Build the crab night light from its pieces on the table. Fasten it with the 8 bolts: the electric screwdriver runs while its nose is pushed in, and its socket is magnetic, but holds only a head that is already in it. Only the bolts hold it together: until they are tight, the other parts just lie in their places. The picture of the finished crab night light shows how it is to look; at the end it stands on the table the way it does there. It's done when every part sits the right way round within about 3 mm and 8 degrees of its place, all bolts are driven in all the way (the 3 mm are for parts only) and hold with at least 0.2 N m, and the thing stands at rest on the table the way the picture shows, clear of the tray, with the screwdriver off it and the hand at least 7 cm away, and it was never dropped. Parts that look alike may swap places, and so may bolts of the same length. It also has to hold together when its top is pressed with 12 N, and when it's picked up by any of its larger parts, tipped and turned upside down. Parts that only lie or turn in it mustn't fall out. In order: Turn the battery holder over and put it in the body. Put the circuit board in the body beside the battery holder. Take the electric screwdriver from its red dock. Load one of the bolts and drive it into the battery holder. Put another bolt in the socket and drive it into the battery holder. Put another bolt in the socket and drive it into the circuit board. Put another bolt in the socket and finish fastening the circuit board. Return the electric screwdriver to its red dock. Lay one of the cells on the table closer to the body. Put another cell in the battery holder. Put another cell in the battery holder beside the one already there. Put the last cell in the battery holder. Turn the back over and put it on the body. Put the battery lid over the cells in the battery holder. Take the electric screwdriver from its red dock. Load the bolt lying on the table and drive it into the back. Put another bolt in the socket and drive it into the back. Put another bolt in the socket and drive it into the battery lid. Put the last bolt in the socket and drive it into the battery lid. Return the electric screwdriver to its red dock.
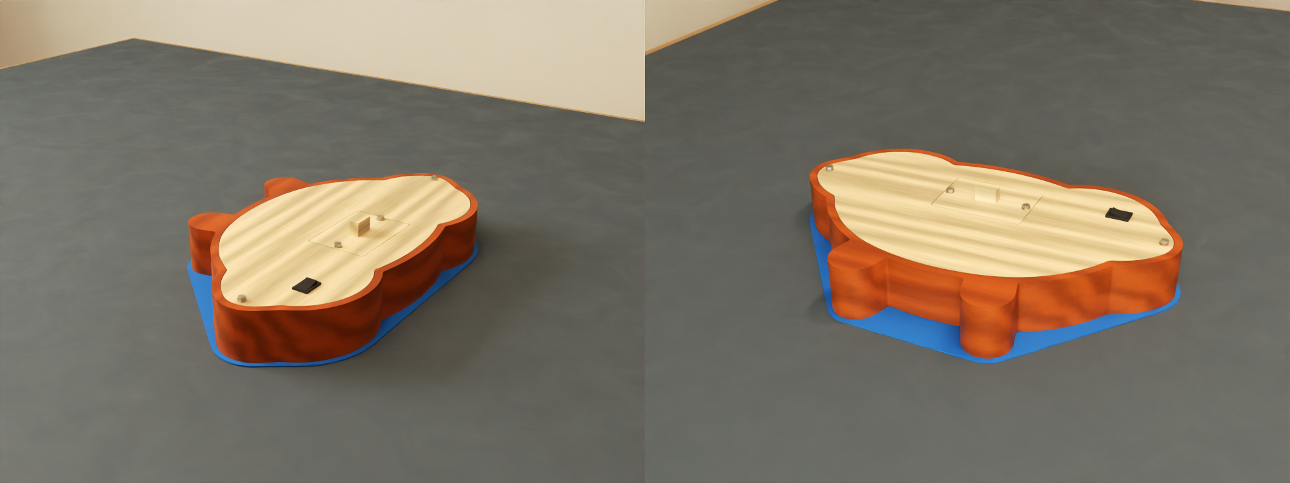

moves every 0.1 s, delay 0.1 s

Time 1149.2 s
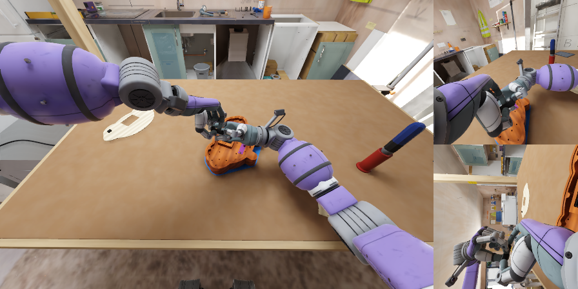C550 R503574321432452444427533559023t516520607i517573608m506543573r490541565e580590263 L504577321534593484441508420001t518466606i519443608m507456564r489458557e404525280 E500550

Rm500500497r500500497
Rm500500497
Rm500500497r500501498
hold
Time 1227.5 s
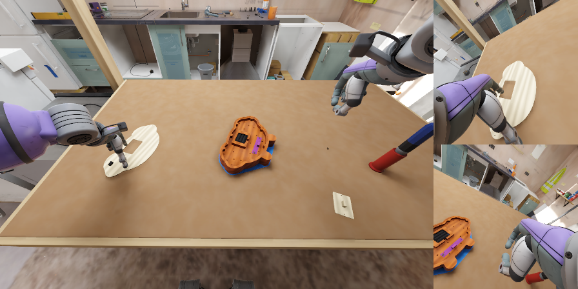C550 R570555323500600500534500594004t517533606i518561608m506543574r490540566e618528253 L416604326505599489543488410071t515512623i515395624m507457574r490460566e378527253 E500550

Rt500468518i499535516m497535546r498517545
Rt498462511i503534508m498559542r496548553
Rt499472503i502520501m499554524r497563537
Rt498485498i503510498m500532505r500545513
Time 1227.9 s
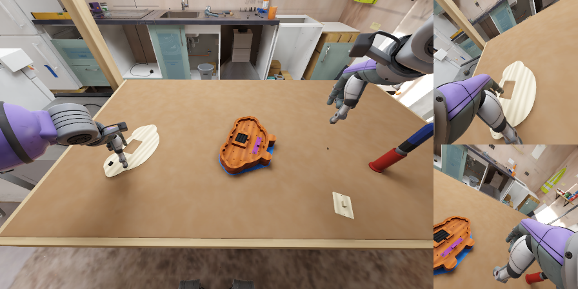C550 R570555323500600500534500594066t517503625i517595626m504573620r488553610e618528253 L416604326505599489543488410071t515512623i515395624m507457574r490460566e378527253 E500550

Rt499494499i503504499m500512500r501522500
Rr500511499
Rr500508499
hold
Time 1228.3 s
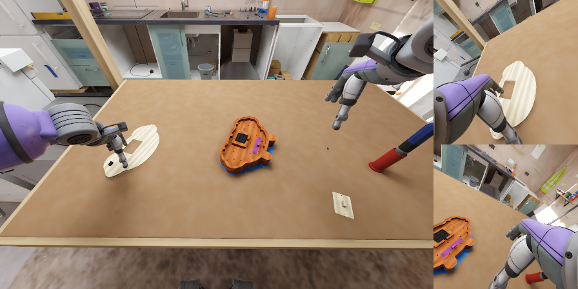C550 R570555323500600500534500594096t515488623i521605625m504606626r488601622e618528253 L416604326505599489543488410071t515512623i515395624m507457574r490460566e378527253 E500550

hold
hold
Rr500501500
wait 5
R500501500499501501500t500509501i500495501m500495499r500495500 L499498501500499500500t500496501i500505501
R499502501498502503500t500515501i500490501m500490499r500489500 L498494502500498500500t500490501i500511501
